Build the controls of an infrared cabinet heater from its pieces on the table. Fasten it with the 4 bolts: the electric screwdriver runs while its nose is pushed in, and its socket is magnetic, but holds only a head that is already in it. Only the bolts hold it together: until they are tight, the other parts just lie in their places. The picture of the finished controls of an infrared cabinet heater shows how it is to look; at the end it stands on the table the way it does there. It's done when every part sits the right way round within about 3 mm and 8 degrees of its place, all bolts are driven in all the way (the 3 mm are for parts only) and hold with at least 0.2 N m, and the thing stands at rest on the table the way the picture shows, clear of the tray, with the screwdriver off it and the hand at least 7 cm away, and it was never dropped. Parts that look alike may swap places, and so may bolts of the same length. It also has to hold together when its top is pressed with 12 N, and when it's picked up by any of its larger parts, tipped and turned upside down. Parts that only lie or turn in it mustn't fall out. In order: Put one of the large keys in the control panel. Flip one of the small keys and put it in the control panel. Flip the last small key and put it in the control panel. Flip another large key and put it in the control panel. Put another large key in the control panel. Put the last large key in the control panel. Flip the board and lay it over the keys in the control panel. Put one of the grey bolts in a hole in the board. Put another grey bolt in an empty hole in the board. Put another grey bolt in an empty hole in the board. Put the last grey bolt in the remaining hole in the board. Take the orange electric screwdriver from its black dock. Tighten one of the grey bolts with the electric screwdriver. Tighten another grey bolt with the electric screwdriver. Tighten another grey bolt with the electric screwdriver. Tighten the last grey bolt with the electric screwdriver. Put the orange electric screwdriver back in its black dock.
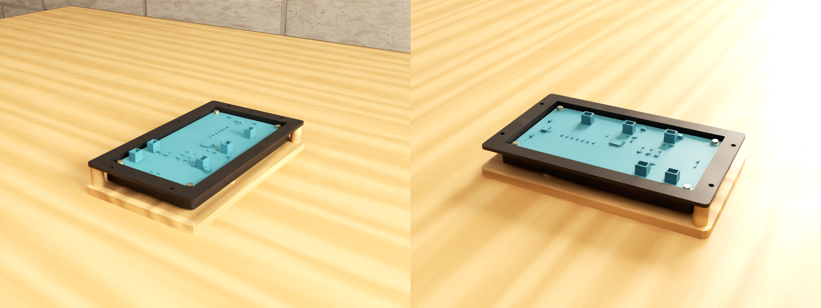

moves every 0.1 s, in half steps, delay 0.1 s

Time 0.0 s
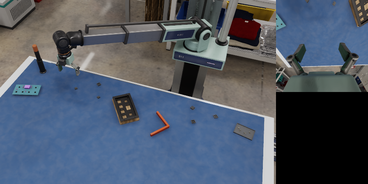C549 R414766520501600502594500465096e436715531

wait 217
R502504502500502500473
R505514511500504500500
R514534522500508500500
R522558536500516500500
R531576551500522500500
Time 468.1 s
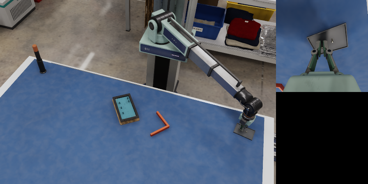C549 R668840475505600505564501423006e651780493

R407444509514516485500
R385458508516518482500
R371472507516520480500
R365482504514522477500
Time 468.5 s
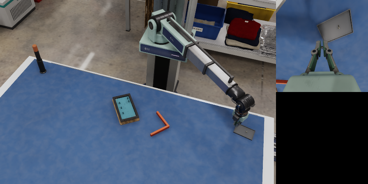C549 R655829475514598511558501418006e635772492

R363490504515522475500
R363496504515522475500
R362500508515522475500
R362500512513522475500
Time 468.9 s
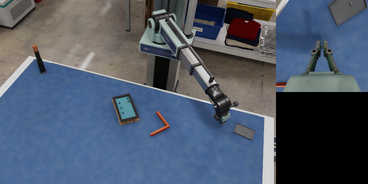C549 R635827476527595516548501412006e607771491

R364500516513522475500
R366498517511522475500
R370500517511522475500
R370500517509522475500
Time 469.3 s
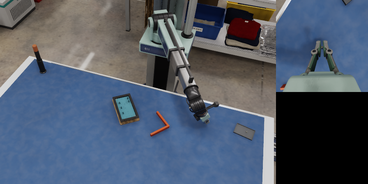C549 R609826479545587519535502406006e579774494

R372500515509522475500
R370500513507522475500
R366500511507522475500
R362500512507522473500
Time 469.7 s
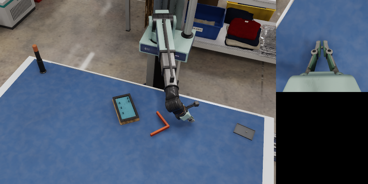C549 R590826481558580516525502403006e553778498

R362502514505522472500
R364504514505522472500
R366508515503522474500
R366510515503522474500
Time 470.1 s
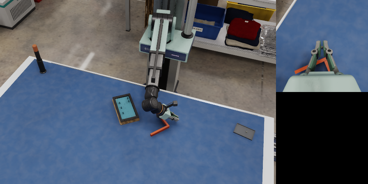C549 R564826484574567509510502401006e527784504

R368510515501522472500
R370508515501522472500
R368506515499522472500
R366502517499522474500
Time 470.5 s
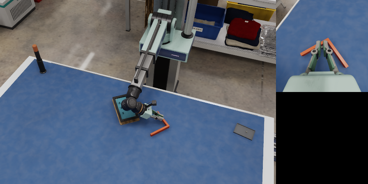C549 R541828486584554499498502400006e503791510

R363502518497522474500
R363502518497522474500
R366500517495522473500
R370500515495522473500
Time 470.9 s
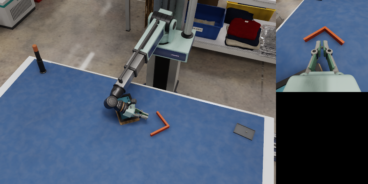C549 R518828489591540487485502401006e480799518

R374500515495520473500
R380504514495520473500
R390508513494518477500
R411512509494514481500
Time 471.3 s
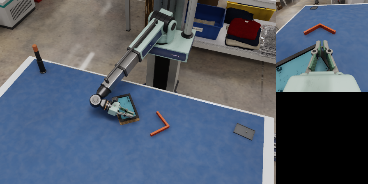C549 R499828492593526476474502403006e460806526

R443518504
R472520501
R490514499500502498500
hold
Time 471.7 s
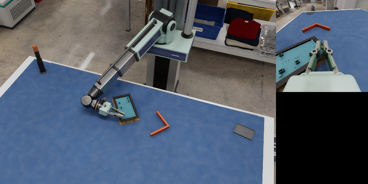C549 R485831493593516468467502406006e449813529

hold
hold
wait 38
R500504500500500502500
R500508500502498504500
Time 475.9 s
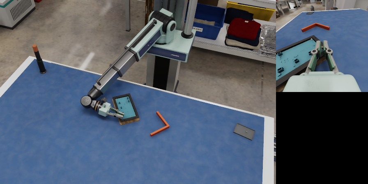C549 R484831493593516467466502406006e449814529

R500512500501498506500
R500512500
R500510500
R500508500
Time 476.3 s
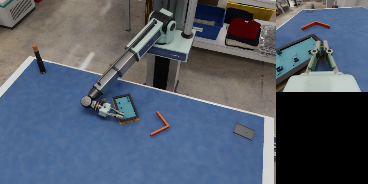C549 R484833493593518468467502406006e449814529

R500508500
R500506500
R500506500
R500506500
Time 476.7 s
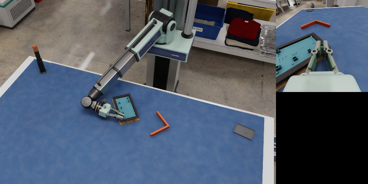C549 R485834493593518468467502406006e449815529

R500506500
R500506500
hold
R500506500
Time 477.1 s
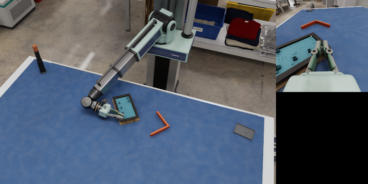C549 R485834493593518468467501406006e449815529

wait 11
R500502500
R500500500
hold
R500500500502500500507
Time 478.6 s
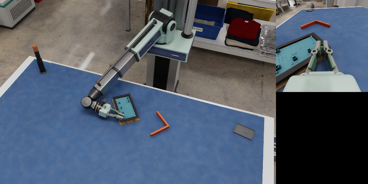C549 R485834493593518468467501406006e449815529

hold
hold
hold
hold
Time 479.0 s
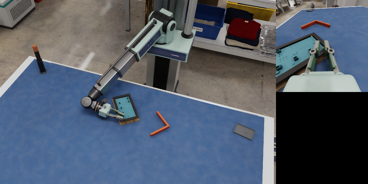C549 R485834493593518468467502406013e449815529

hold
hold
hold
hold
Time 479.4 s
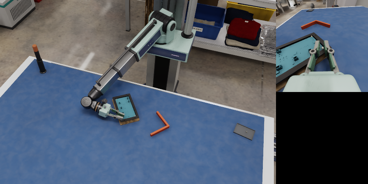C549 R485834493593518468467502406013e449815529

hold
hold
hold
hold
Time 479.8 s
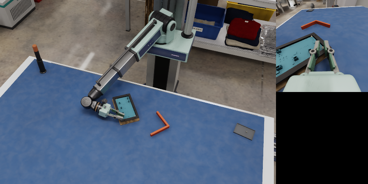C549 R485834493593518468467502406013e449815529

hold
hold
hold
hold
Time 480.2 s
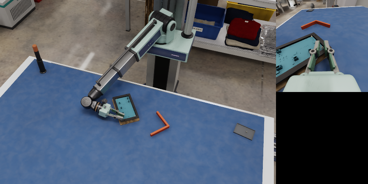C549 R485834493593518468467502406013e449815529

hold
hold
hold
hold
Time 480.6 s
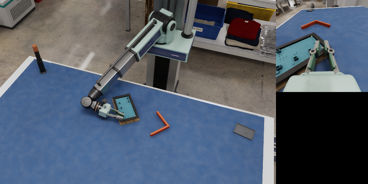C549 R485834493593518468467502406013e449815529

hold
hold
hold
hold
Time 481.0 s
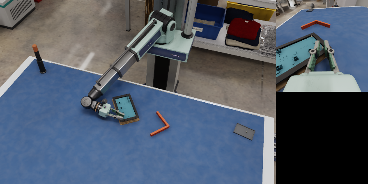C549 R485834493593518468467502406013e449815529

hold
hold
hold
hold
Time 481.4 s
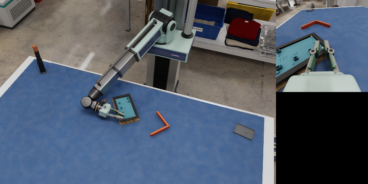C549 R485834493593518468467502406013e449815529

hold
hold
hold
hold
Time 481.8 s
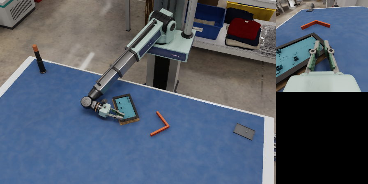C549 R485834493593518468467502406013e449815529

hold
hold
hold
hold
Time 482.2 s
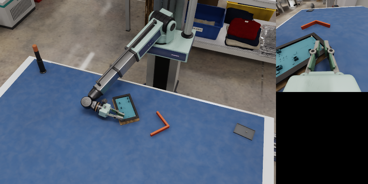C549 R485834493593518468467502406013e449815529

hold
hold
hold
hold
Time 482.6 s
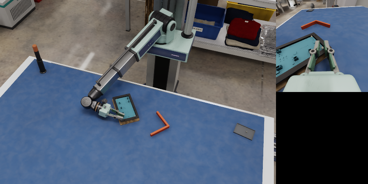C549 R485834493593518468467502406013e449815529

hold
hold
hold
hold
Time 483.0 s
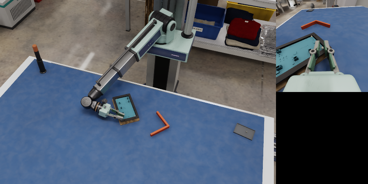C549 R485834493593518468467502406013e449815529

hold
hold
hold
hold
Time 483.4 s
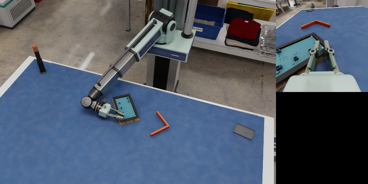C549 R485834493593518468467502406013e449815529

hold
hold
hold
hold
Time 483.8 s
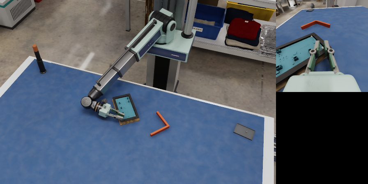C549 R485834493593518468467502406013e449815529

hold
hold
hold
hold
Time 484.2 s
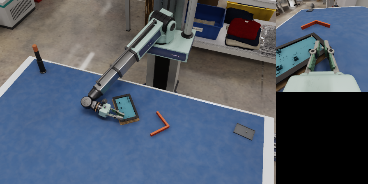C549 R485834493593518468467502406013e449815529

hold
hold
hold
hold
hold
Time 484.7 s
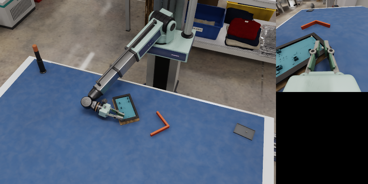C549 R485834493593518468467502406013e449815529

hold
hold
hold
hold
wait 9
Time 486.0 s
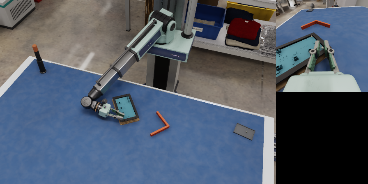C549 R485834493593518468467502406013e449815529

hold
hold
hold
hold
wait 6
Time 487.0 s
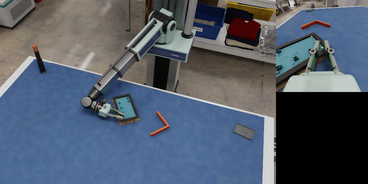C549 R485834493593518468467502406013e449815529

hold
hold
hold
hold
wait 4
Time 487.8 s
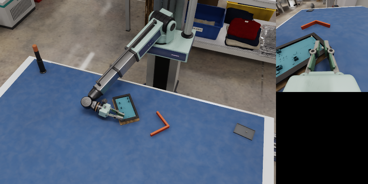C549 R485834493593518468467502406013e449815529

hold
hold
hold
hold
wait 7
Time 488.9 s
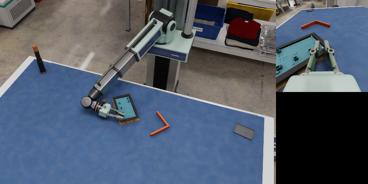C549 R485834493593518468467502406013e449815529

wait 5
R500496500
R500484500
R500468500
R500448500
R500434500e500432500
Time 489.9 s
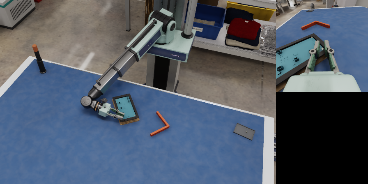C549 R484833493593518468467502406014e449813529

R500424500e500420498
R500420500e498414498
R500422500e498414498
R500428500e498420498
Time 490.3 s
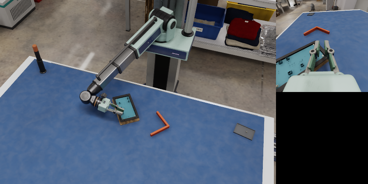C549 R484820493593519468467502406014e449802529

R502438500e498428498
R502452500e498442498
R500470500e498460498
hold
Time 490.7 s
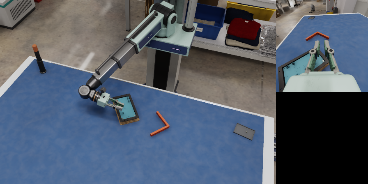C549 R485809493593519468467502406014e449791529

hold
R500500500
hold
hold
hold
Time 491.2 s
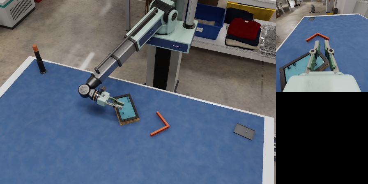C549 R485807493593518468467502406014e449789529

hold
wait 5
B499506500
B499520500
B500535500
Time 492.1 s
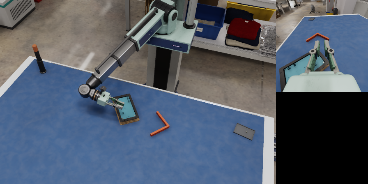C549 R485807493593518468467502406014e450789529

B500544501
B500542501
B500531500
B500515500
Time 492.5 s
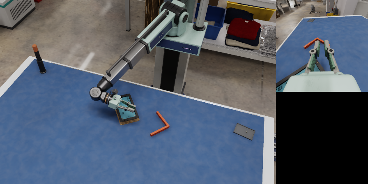C549 R503807486593519468467502405014e465789523

hold
hold
hold
hold
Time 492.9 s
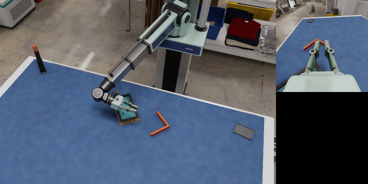C549 R505807486593518468467502405014e469789522

hold
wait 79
R502500500502500502515
R504500500503500508500
R510498499506500521500
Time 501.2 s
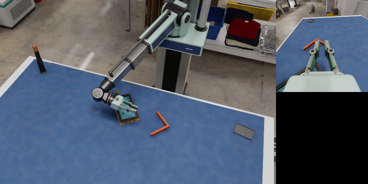C549 R505807486593519468467502405014e469789522

R518496500512500537500
R528498497517496552500
R537498496520492560500
R547502493520486564500
